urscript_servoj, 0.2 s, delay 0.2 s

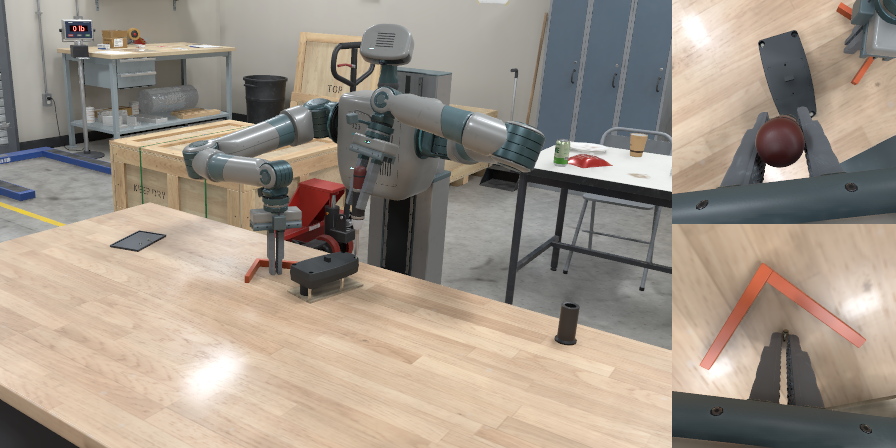R joints 78 20 -83 106 -102 94 -151, 551 -17 15, 2 3 -100, -82 57 0, 7. L joints 102 49 -77 137 -86 92 -112, 477 183 225, 30 -11 -95, -35 -94 0, 33. Torso joints 580. Camera 1917 1129 730, -78 -54 -31, -58 81 3
servoj([1.3533, 0.3491, -1.4511, 1.8416, -1.7817, 1.6368, -2.6332]) # right
rq_move(240) # right
servoj([1.7881, 0.8553, -1.3447, 2.3832, -1.4929, 1.6103, -1.9470]) # left
rq_move(189) # left
set_torso([0.580])

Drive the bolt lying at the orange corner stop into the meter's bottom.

servoj([1.3470, 0.3498, -1.4556, 1.8435, -1.7901, 1.6313, -2.6329]) # right
rq_move(238) # right
servoj([1.7884, 0.8566, -1.3442, 2.3826, -1.4926, 1.6113, -1.9485]) # left
rq_move(224) # left
